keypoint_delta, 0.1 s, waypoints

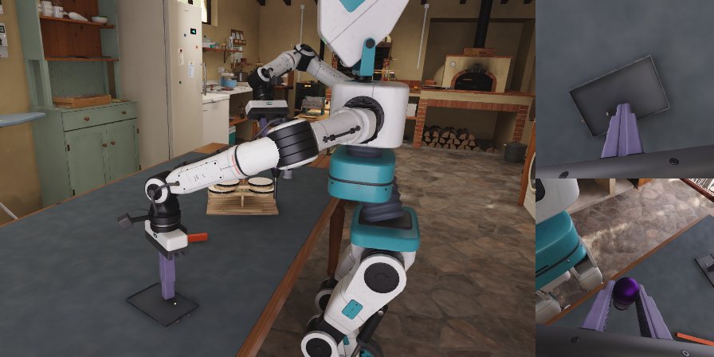R 41 267 1163, 26 79 -55, -91 0 -42, 35. L -214 529 794, 0 100 0, -61 0 79, 0. Base. Camera 1311, 1 29 96, 100 -4 0

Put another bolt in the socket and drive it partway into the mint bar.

R500498500491501496508502504 L501496501491500510507500489 B500500500
